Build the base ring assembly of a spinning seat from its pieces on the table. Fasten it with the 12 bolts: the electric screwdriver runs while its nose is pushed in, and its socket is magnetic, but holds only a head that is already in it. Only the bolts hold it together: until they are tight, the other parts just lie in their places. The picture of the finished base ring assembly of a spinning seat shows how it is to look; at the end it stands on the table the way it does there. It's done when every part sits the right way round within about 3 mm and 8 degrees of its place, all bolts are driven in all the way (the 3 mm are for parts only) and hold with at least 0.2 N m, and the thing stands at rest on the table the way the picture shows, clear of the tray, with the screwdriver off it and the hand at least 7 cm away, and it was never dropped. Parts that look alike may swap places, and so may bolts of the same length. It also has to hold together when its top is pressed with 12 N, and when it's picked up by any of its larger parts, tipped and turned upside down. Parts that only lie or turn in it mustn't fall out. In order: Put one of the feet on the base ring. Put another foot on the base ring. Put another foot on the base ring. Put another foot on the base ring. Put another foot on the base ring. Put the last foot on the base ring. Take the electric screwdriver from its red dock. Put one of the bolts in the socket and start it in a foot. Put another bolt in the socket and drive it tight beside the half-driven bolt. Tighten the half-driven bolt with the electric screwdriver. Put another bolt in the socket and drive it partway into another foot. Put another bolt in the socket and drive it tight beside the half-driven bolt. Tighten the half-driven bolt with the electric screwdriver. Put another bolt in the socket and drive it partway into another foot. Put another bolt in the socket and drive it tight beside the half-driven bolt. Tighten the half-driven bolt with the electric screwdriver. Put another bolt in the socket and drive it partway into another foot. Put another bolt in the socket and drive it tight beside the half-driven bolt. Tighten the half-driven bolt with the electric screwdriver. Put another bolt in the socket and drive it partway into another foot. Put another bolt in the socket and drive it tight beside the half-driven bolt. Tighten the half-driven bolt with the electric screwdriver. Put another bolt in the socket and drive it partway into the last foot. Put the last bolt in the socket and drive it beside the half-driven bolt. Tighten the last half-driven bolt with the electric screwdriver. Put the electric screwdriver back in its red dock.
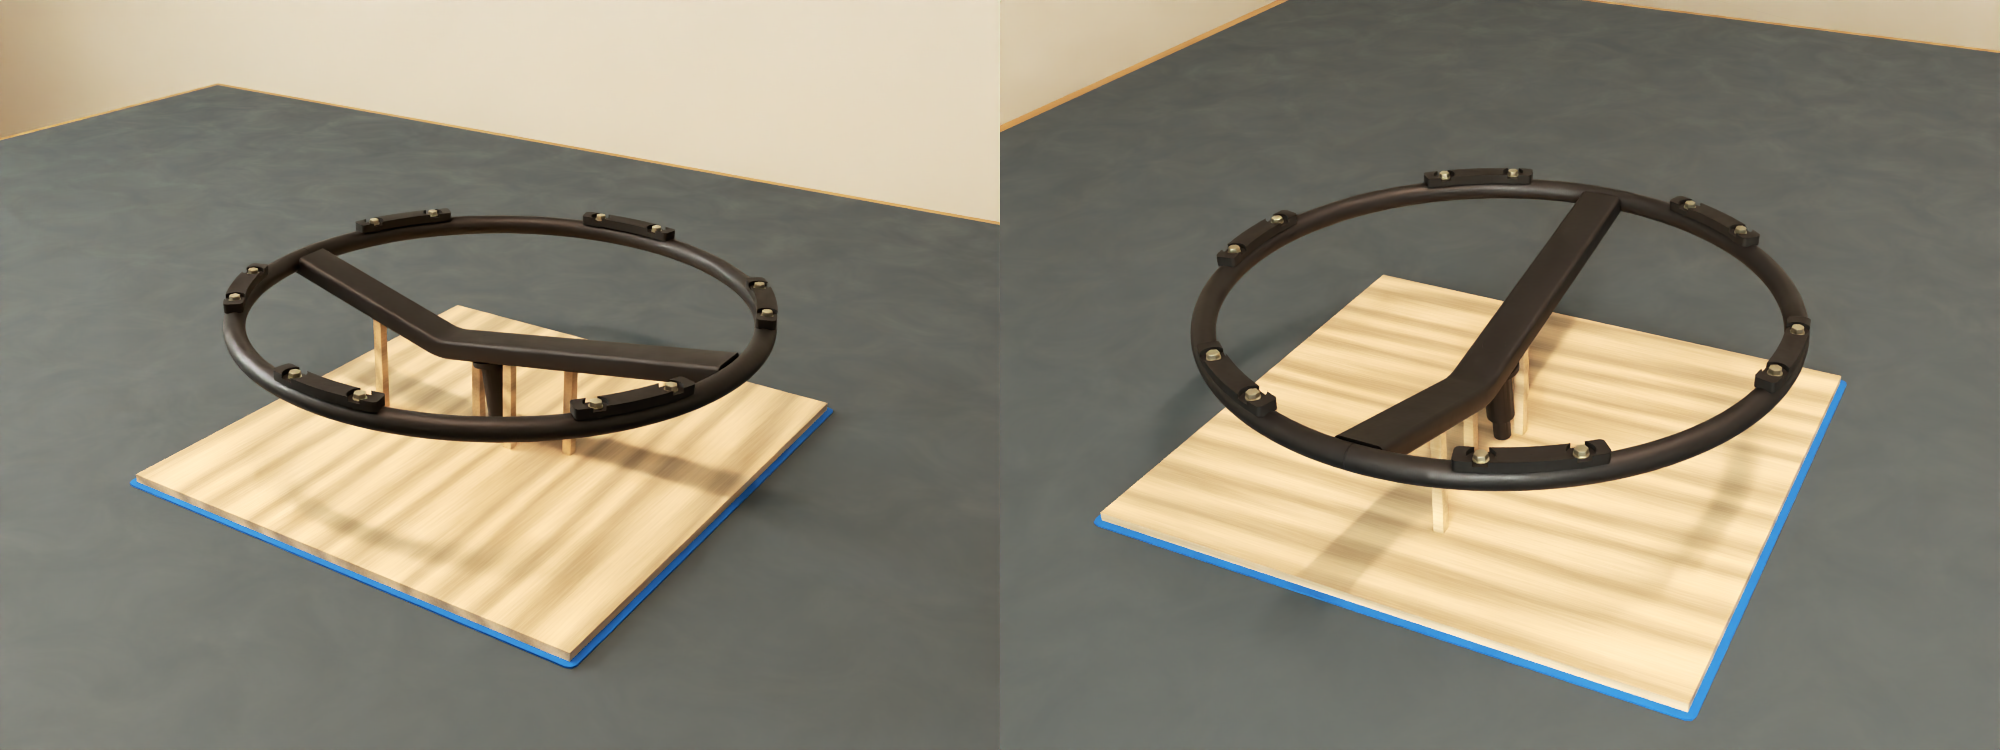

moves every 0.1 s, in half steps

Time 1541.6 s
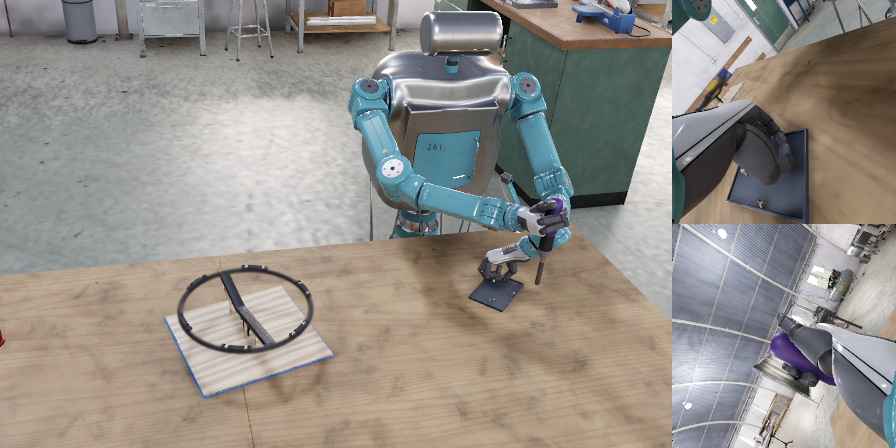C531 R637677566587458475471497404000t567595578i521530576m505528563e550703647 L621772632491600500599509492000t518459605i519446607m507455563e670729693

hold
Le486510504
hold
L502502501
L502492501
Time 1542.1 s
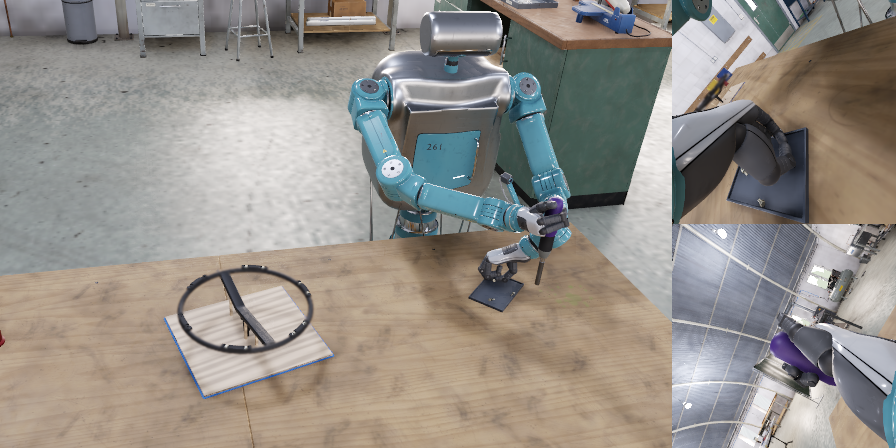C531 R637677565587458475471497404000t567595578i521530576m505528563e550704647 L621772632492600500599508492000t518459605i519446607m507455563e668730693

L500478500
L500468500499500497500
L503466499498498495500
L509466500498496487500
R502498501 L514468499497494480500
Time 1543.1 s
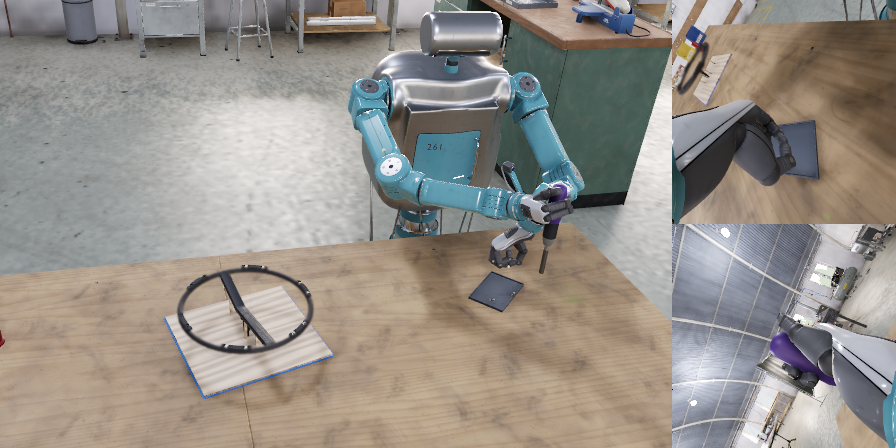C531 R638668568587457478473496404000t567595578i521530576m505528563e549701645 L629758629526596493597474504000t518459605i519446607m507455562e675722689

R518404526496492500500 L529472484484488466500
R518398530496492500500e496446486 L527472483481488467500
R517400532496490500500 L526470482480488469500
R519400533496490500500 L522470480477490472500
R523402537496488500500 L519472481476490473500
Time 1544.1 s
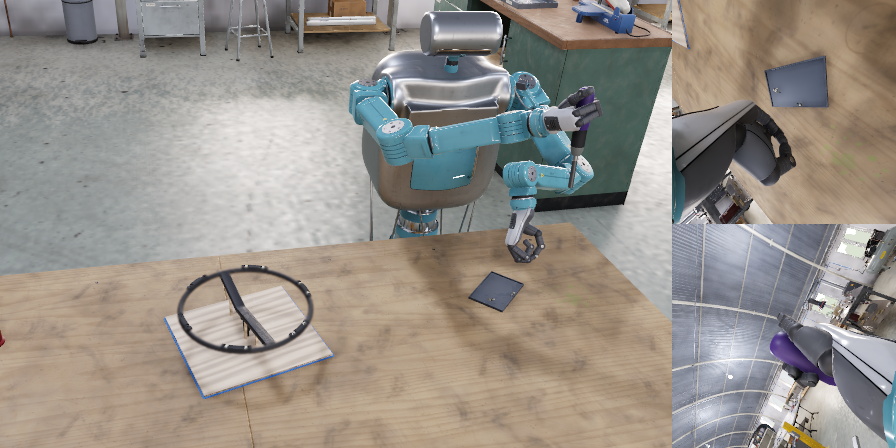C531 R649623593589455500495489401000t567595578i521530576m505528563e547675641 L642742618572562468569441541000t518459605i519446607m507455562e677713684

R516528572501480503500e473506495 L502482479467496482500
R512562561503482504500e471526495 L500484479466498484500
R510578553503484504500 L496484482464500487500
R508592543503486504500 L491490486463502489500
R505596537503488504500e484570505 L486494488463502489500e498522512
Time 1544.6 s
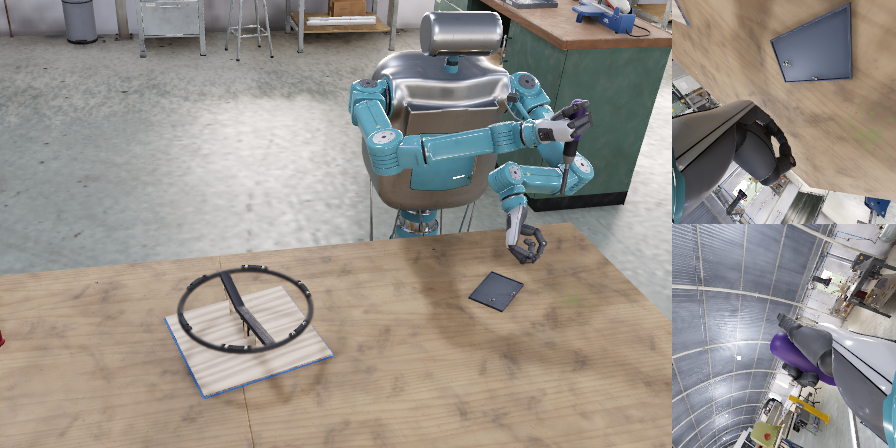C531 R652639609589456513510492401000t567595578i521530576m505528563e541684640 L642737612580538453560448561000t518459605i519446607m507455562e677715685

R503598533503490504500 L480500491462504491500
R503598533503490504500 L476502494463508493500
R502600530503490504500 L474506497463510496500
R498600529503492504500 L472508501462512498500
R493596526503494504500e485572528 L468510505462514498500
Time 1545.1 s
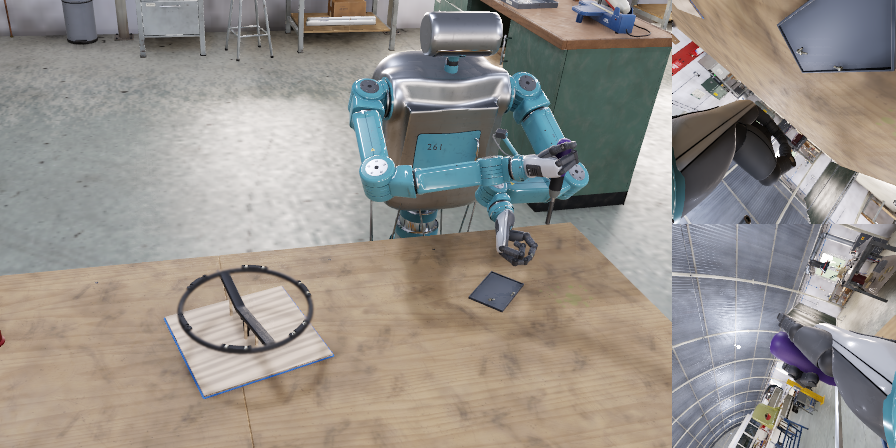C531 R652666617589458519518495402000t567595578i521530576m505528563e538705645 L636737610577515439563468571000t518459605i519446607m507455562e676721689

R489586524503494504500 L466510509464514499500
R488568518503494504500 L467512510470514502500
R488548514 L472512510474514502500
R491528509 L480508507481510501500
R494514503 L487504507488506501500
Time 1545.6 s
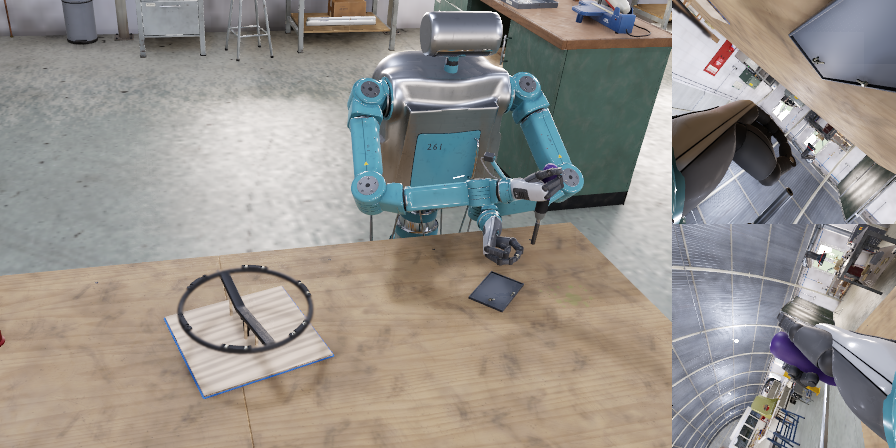C531 R649682622589459521522497402000t567595578i521530576m505528563e534718651 L628739612570498428571487569000t518459605i519447607m507455562e676726694

R496506500
hold
L500500500
hold
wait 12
R495498497
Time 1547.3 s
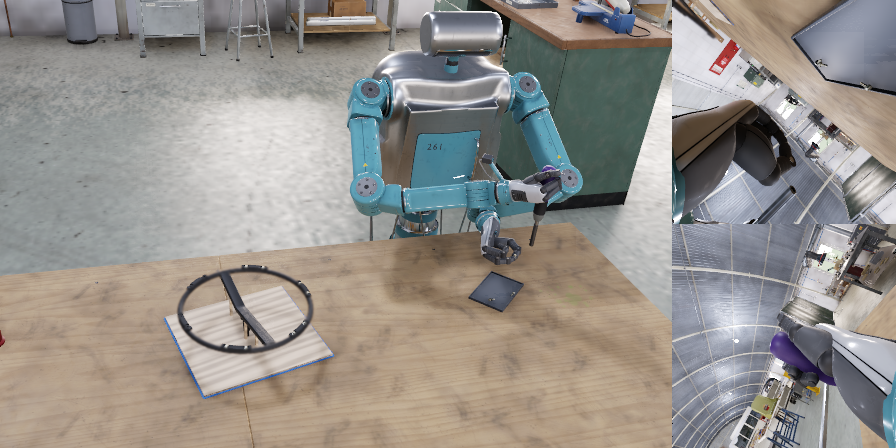C531 R648683622589459521522497403000t567595578i521530576m505528563e533719652 L627739612569497427572488569000t518459605i519447607m507455562e675727694

R480498491
R466500484
R455506478
R459512480
R474516488
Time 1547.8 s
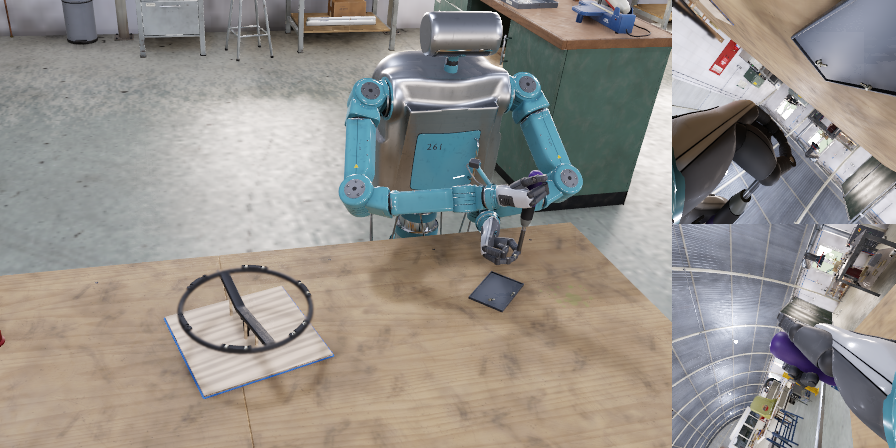C531 R639685617589459521522497402000t567595578i521530576m505528563e527721654 L627739612569497427572488569000t518459605i519447607m507455562e675727694

R491512495
R498506499
R500502500
L500498500
hold
L500500500
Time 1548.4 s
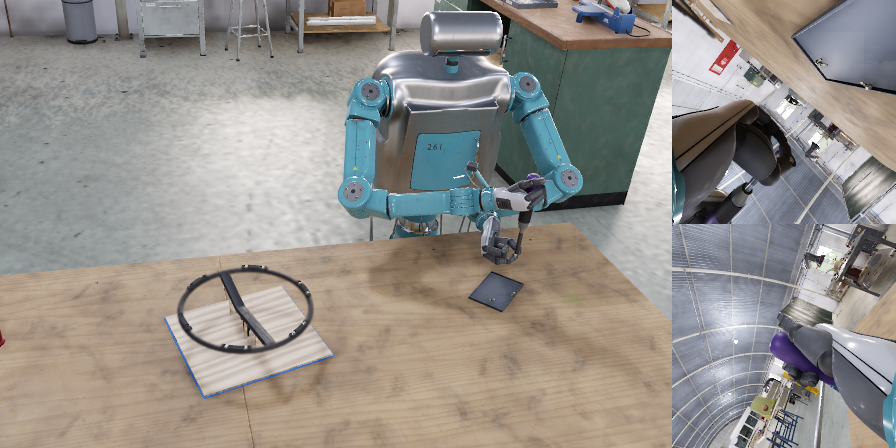C531 R638687617589459521522497402000t567595578i521530576m505528563e526724656 L627739612569497427572488569000t518459605i519447607m507455562e675727694

L500500500i501503499
hold
L500500500
Lt499497499
hold
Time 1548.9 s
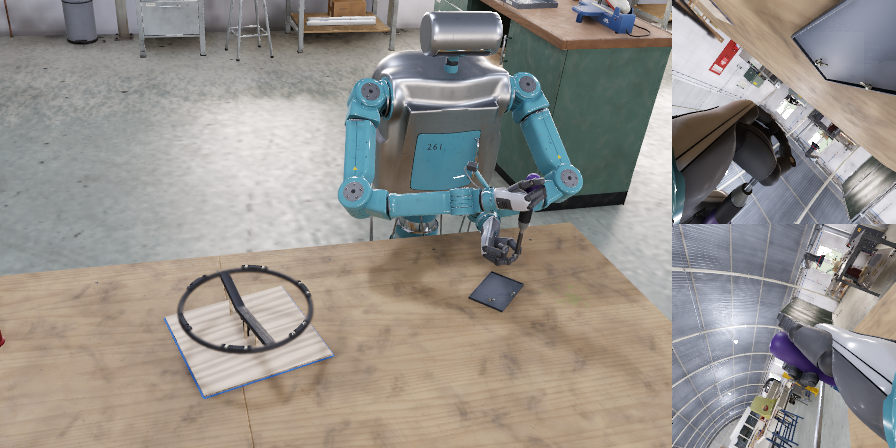C531 R638687617589459521522497402000t567595578i521530576m505528563e526724656 L627739612569497427572488569000t518460605i520447607m507455562e675727694

Lt500497499
Li500503498
hold
hold
hold
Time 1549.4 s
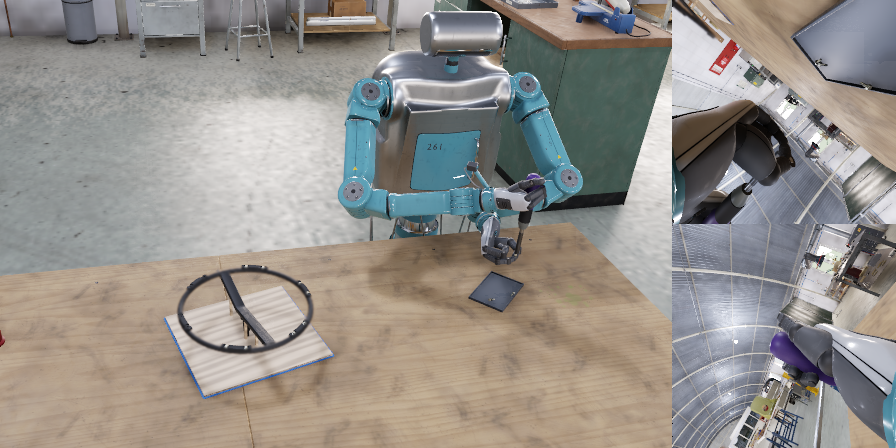C531 R638687617589459521522497402000t567595578i521530576m505528563e526724656 L627739612569497427572488569000t517459605i519447607m507455562e675727694

R497502496
R497504496
R499508497
R501512498
R502516501
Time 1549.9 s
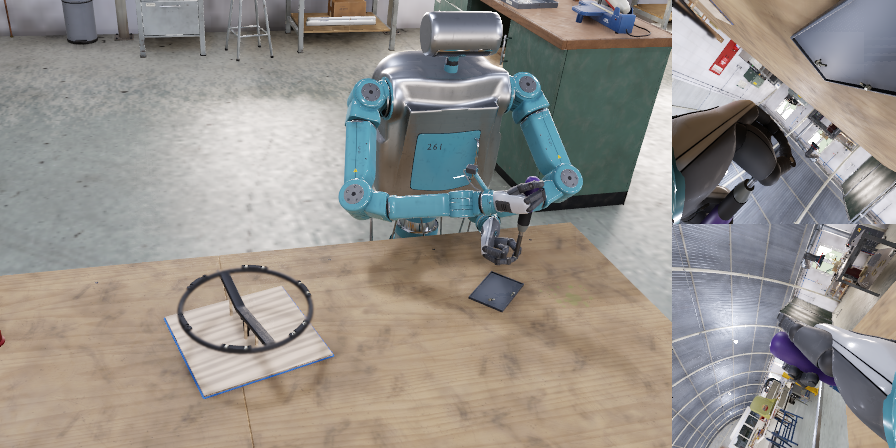C531 R638688616589459521522497402000t567595578i521530576m505528563e527727658 L627739612569497427572488569000t518460606i519447607m507455562e675727694

R502518501 Lt500496498
R502518501
hold
R499502502
R497492501
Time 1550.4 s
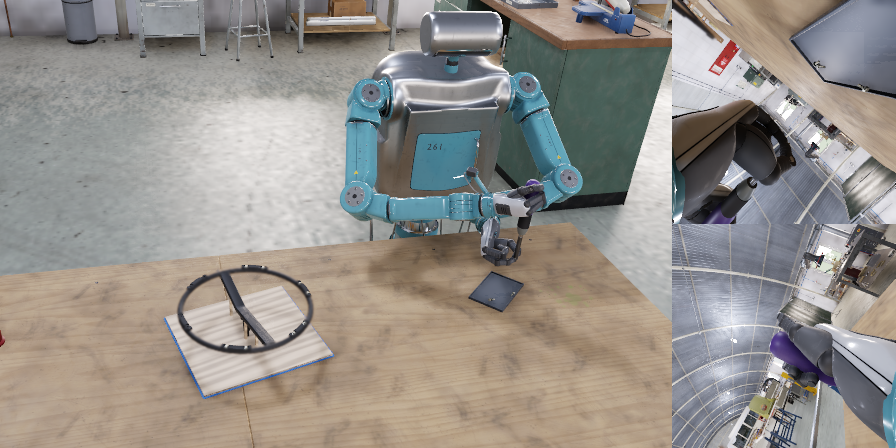C531 R638690616589460521522497402000t567595578i521530576m505528563e528729660 L627740612569497427572488569000t518459605i519446607m507455562e675727694

R496486503
R496486503
R499486502
R500484500 Lt500497499
R498484499 Li501504498
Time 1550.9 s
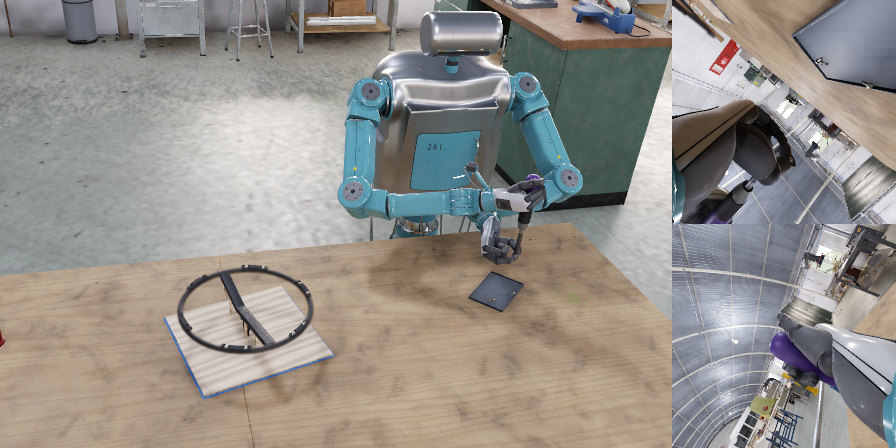C531 R638686616589460521522497402000t567595578i521530576m505528563e526724656 L627739612569497428572489569000t518459606i519446607m507455562e675727694

R498488499
hold
hold
R500500500
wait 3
L500500500500508500500
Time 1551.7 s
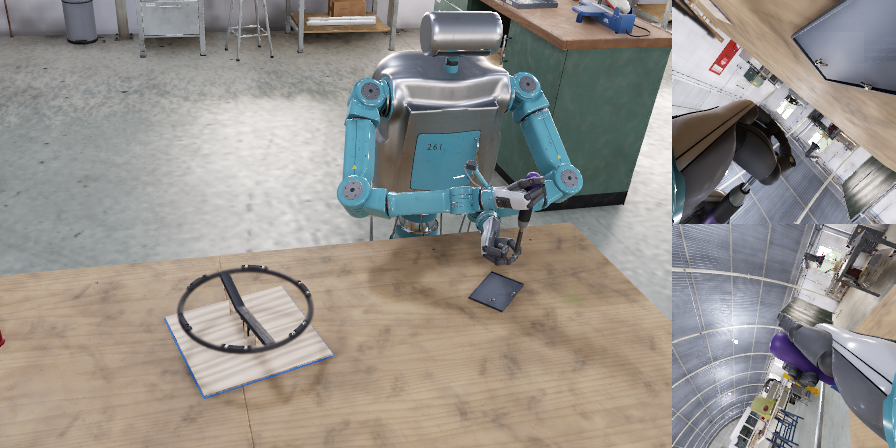C531 R638685616589459521522497403000t567595578i521530576m505528563e526723655 L627739612569497427572488569000t518459606i519446608m507455562e675727694

R502502501 L500500500498522499500
R504502502 L502500501496532498500e553476511
R504502502 L504500502496534498500
R500502500 L504500502498536499500
R500502500 L502502501498536499500
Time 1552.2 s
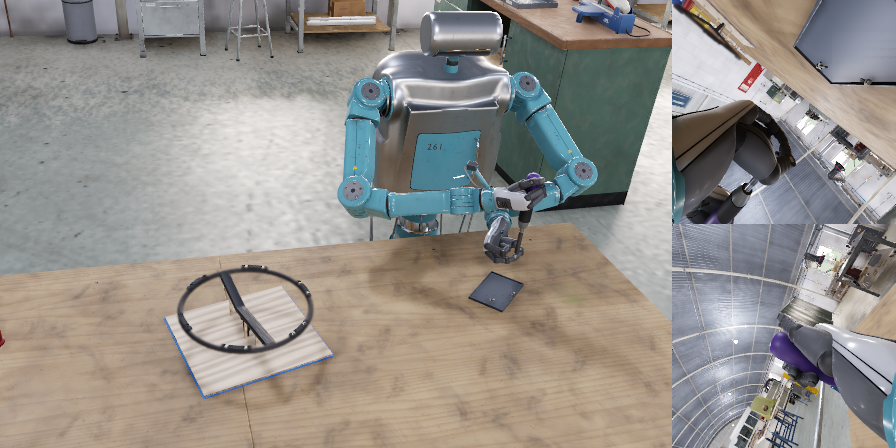C531 R638686616589459521522497402000t567595578i521530576m505528563e526724655 L626739612547495412587489548000t518459606i519446608m507455562e687722697

L503500499496536498500
R501502498 L503498499498536499500
L502500501498528499500
R500500500
L500502500
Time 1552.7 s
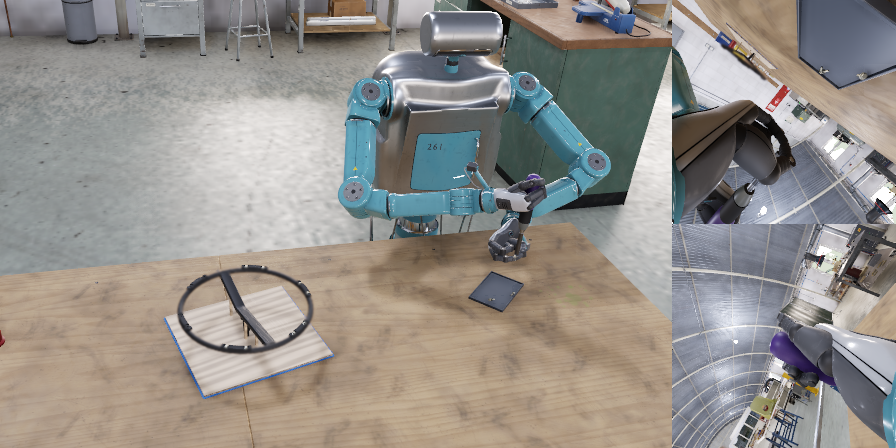C531 R638686616589459521522497403000t567595578i521530576m505528563e527724656 L626739611524492403596488524000t518459606i519446608m507455562e696717701

hold
hold
hold
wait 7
R500502500
R501504498
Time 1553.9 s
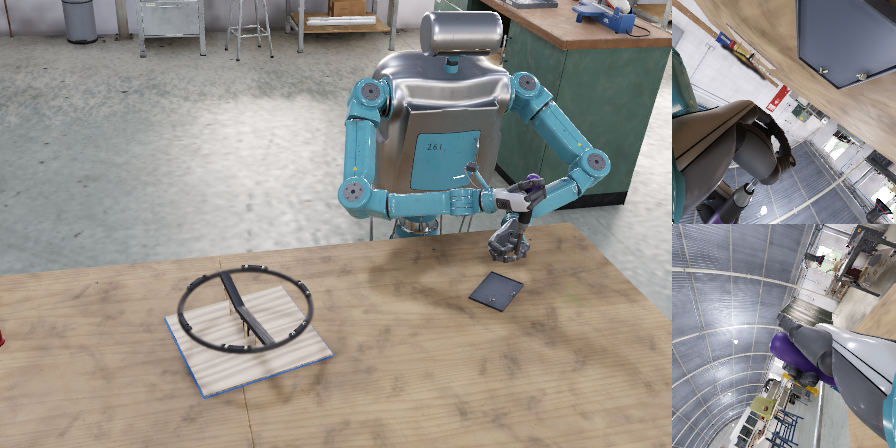C531 R638687616589459521522497402000t567595578i521530576m505528563e526724656 L626739611524492403596488525000t518459606i519446608m507455562e696717701

R503508499
R502512501
R502514501
R502514501 L500498500
R504516500
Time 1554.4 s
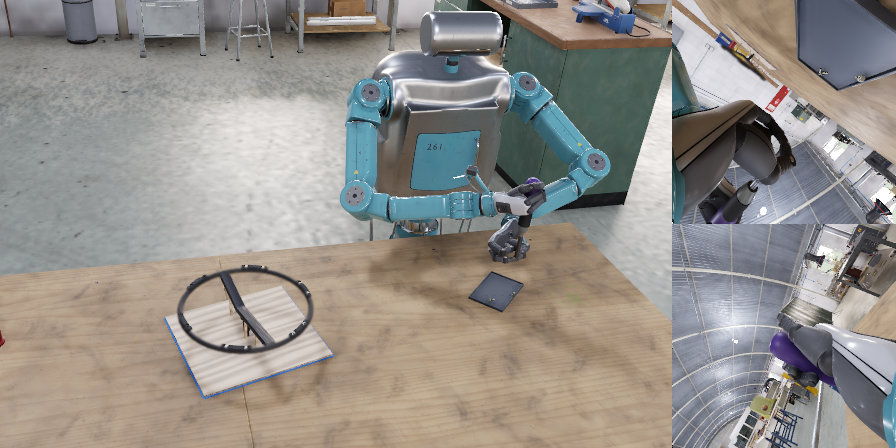C531 R639689616589460522522497403000t567595578i521530576m505528563e528728659 L626740611524493403596488524000t519459606i519446608m507455562e696717702

R502518501
R502510501
R499498502
R496490503 L500494500
R496486503 Li500503499
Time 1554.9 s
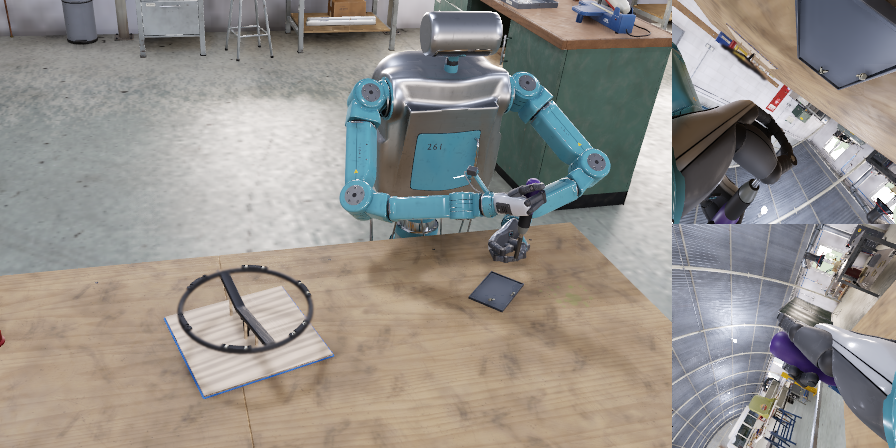C531 R638689616589460521522497403000t567595578i521530576m505528563e528728659 L626739611524492403596488524000t520459606i520447607m507455562e696717702

R497486501
R497484501
R498484499 Lm500500502
R500484500
R500490500 Lt501497498m500501502
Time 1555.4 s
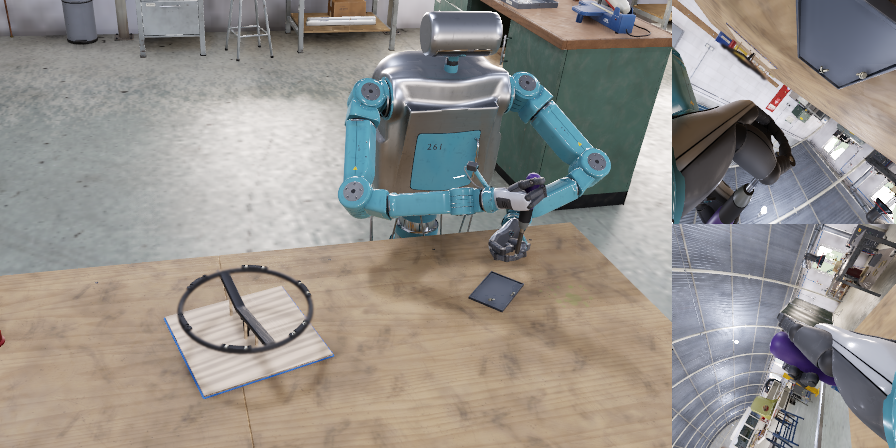C531 R638686616589459521522497403000t567595578i521530576m505528563e527724656 L626739611524492403596488525000t518459606i519448607m507455564e696717701

Lt500497499
Lt500497498i500503499
Lm500499499
hold
Lt501496498m500499498
R500498500 Lm500500499
Lt500496498
hold
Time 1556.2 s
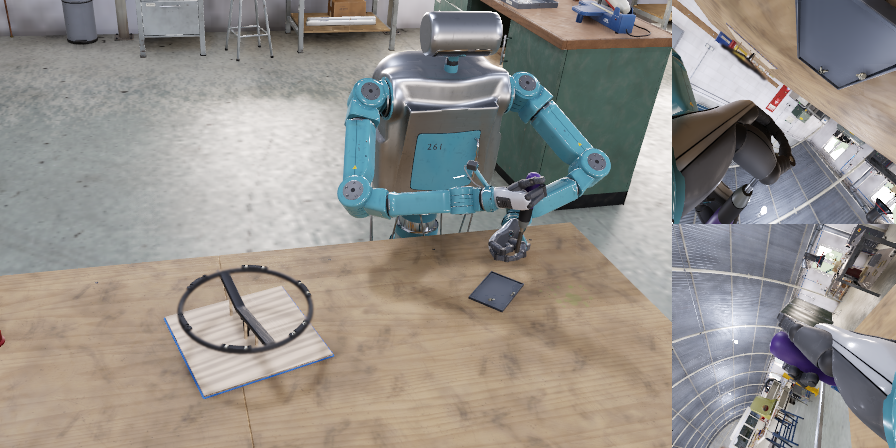C531 R638685616589459521522497403000t567595578i521530576m505528563e526723655 L626739611524492403596488525000t518459606i519448607m507455563e696717702

hold
hold
hold
hold
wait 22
L499502502
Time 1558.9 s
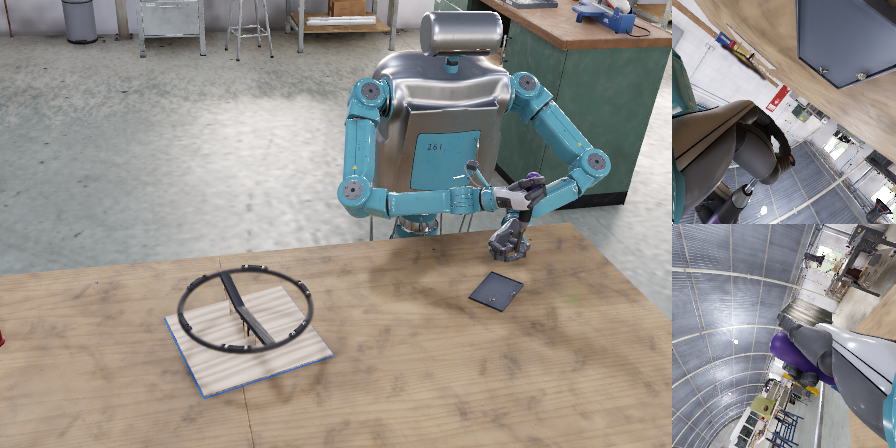C531 R638685616589459521522497402000t567595578i521530576m505528563e526723655 L626739611524492403596488525000t518458606i519448607m507455563e696717702

L500504504
L498508512
L495510522
L494508533502500501500
L496502541504498505500
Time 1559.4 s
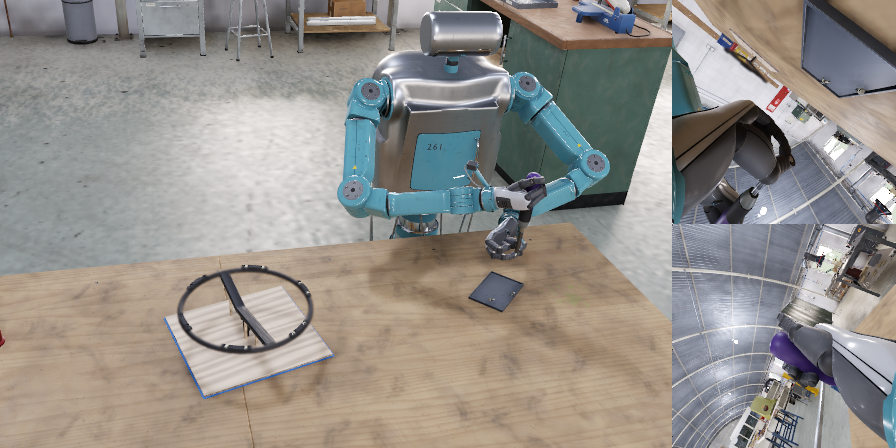C531 R638685616589459521522497403000t567595578i521530576m505528563e526723655 L625741617524493403596489525000t518458606i519448607m507455563e696719704

L501494539510496510500
L507486533517496514500
L513474527522496519500
L519468524526494523500
L520464522528492524500e527460501
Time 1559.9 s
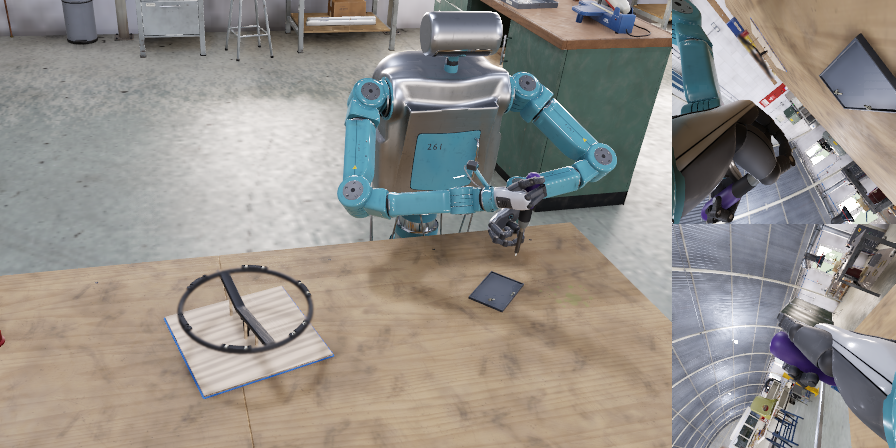C531 R638685616589459521522497403000t567595578i521530576m505528563e526723655 L628736625528516405596500528000t518458606i519448607m507455563e702715707

L521464520528492524500
R500500500 L524466520528492524500
L527466517530492525500
L525462516530492525500
L524464520530492525500
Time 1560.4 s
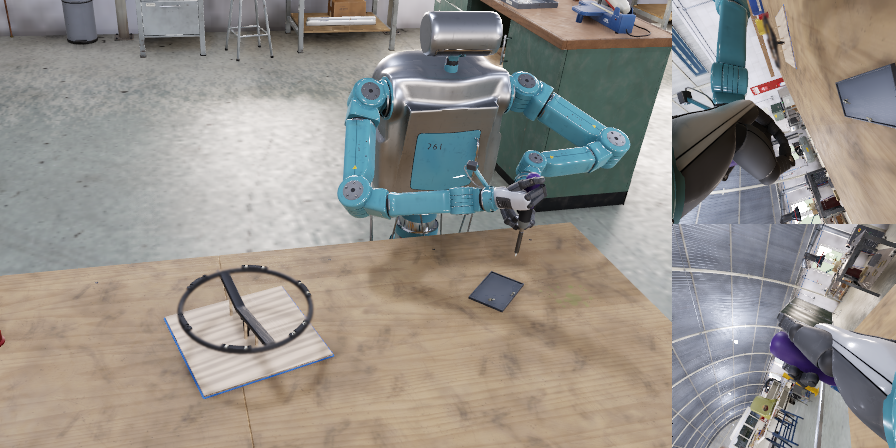C531 R638686616589459521522497403000t567595578i521530576m505528563e526723655 L634728631527546416592513537000t518458606i519448607m507455563e709704709

L524464520530492525500
L524464518528492524500
L524466518528492524500
L524466518530492525500
L524466518530492525500
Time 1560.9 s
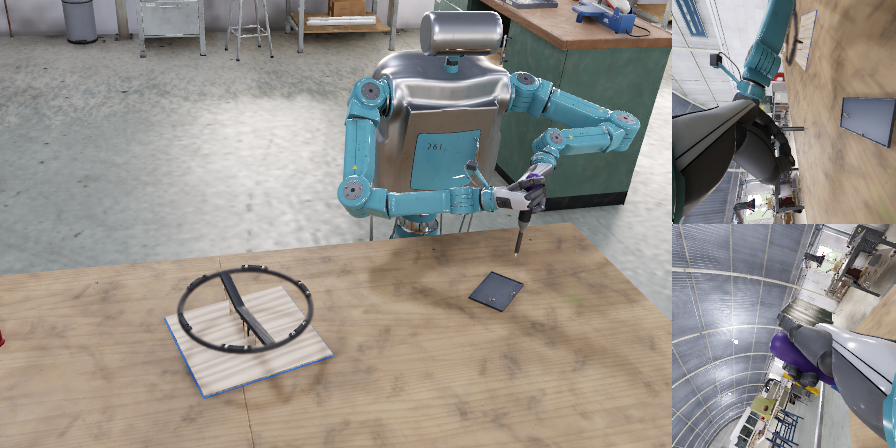C531 R638685616589459521522497403000t567595578i521530576m505528563e526723655 L641720636519572433585523548000t518458606i519448607m507455563e716692714

L524468518530494525500
L527468517530494525500
L527468517530492525500
L524468518530492525500
L523470517530492525500e511468526
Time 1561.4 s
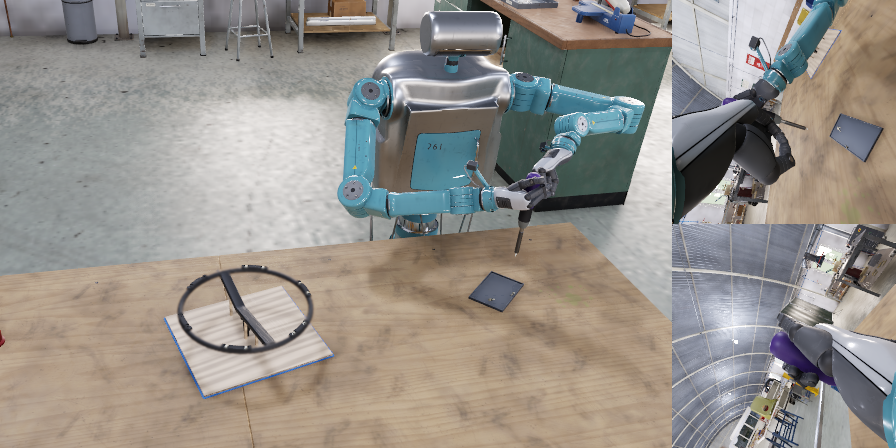C531 R638685616589459521522497403000t567595578i521530576m505528563e526723655 L647712642503589455575527560000t518458606i519448607m507455563e720683722

L525470516530492525500
L526470519530492525500
L523474517526494523500
L520476513524494520500
L516482509517496514500
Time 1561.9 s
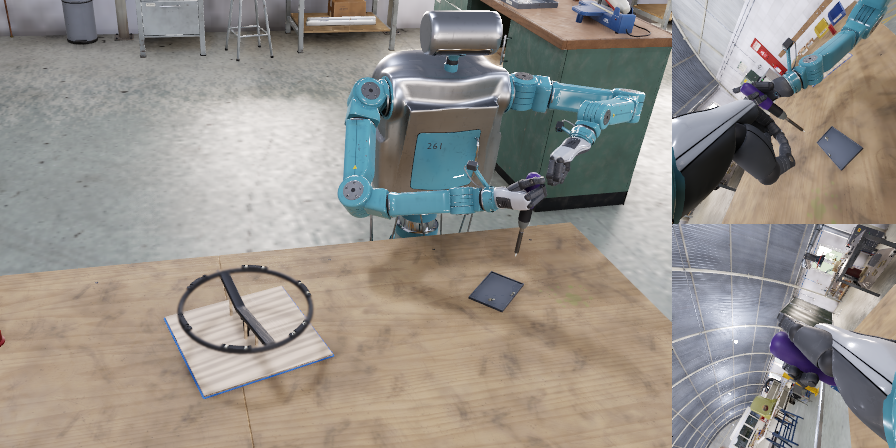C531 R638686616589459521522497403000t567595578i521530576m505528563e526723656 L652705647486596477565526571000t518458606i519448607m507455563e722678728

L509488505510498510500
L503494504
L502498501504500502500
hold
L500500500500500500500
